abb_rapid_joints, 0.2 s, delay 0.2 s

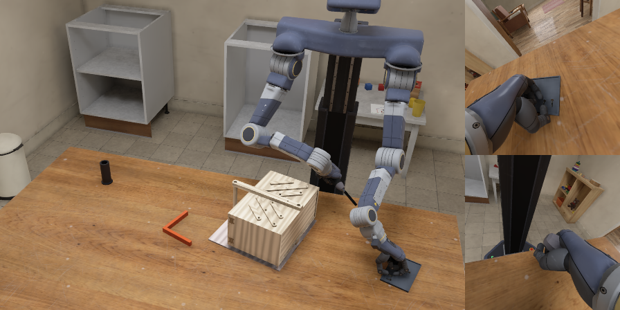R joints 24 31 -84 89 72 -99 -72, 211 -8 90, -21 -21 -96, -79 62 4, 0, tips 35 64 103, 20 38 67, 5 37 67, -9 33 63, -22 31 61. L joints 2 36 -22 42 -25 -84 124, 562 278 2, 19 4 -98, 19 -98 0, 6, tips 17 -32 106, 18 -61 108, 6 -44 73, -10 -40 66, -21 -39 59. Torso joints 652. Base. Camera 1864 79 1230, -81 -23 -53, -28 96 2
T_ROB_R: MoveAbsJ [23.7,30.9,-84.4,88.6,72.0,-98.8,-71.8], vmax, fine, tool0;
T_ROB_R: g_MoveTo 0.0;
T_ROB_R: Set_thumb [35.0,64.1,102.6];
T_ROB_R: Set_index [20.3,38.3,67.0];
T_ROB_R: Set_middle [5.4,36.9,67.1];
T_ROB_R: Set_ring [-9.3,33.0,62.9];
T_ROB_R: Set_little [-22.0,31.1,60.5];
T_ROB_L: MoveAbsJ [2.4,35.7,-21.9,41.9,-25.1,-84.5,123.6], vmax, fine, tool0;
T_ROB_L: g_MoveTo 5.8;
T_ROB_L: Set_thumb [17.4,-31.9,106.3];
T_ROB_L: Set_index [18.1,-61.4,107.7];
T_ROB_L: Set_middle [6.2,-43.8,73.5];
T_ROB_L: Set_ring [-9.8,-40.4,65.5];
T_ROB_L: Set_little [-21.2,-39.1,59.2];
Set_torso [652.4];
Set_base [0.0,0.0,0.0];

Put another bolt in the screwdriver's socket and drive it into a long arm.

T_ROB_R: MoveAbsJ [23.8,30.9,-84.4,88.8,72.0,-98.8,-71.9], vmax, fine, tool0;
T_ROB_R: Set_thumb [34.1,64.4,102.2];
T_ROB_R: Set_index [20.8,44.4,59.1];
T_ROB_R: Set_middle [5.2,43.8,60.0];
T_ROB_R: Set_ring [-10.7,42.8,53.1];
T_ROB_R: Set_little [-22.5,41.1,47.4];
T_ROB_L: MoveAbsJ [2.0,36.3,-21.8,39.5,-25.0,-82.9,124.5], vmax, fine, tool0;
T_ROB_L: g_MoveTo 6.1;
T_ROB_L: Set_thumb [17.2,-31.3,106.4];
T_ROB_L: Set_index [17.9,-61.7,107.8];
T_ROB_L: Set_middle [6.1,-43.9,74.0];
T_ROB_L: Set_ring [-9.8,-40.4,66.1];
T_ROB_L: Set_little [-21.0,-39.2,59.8];
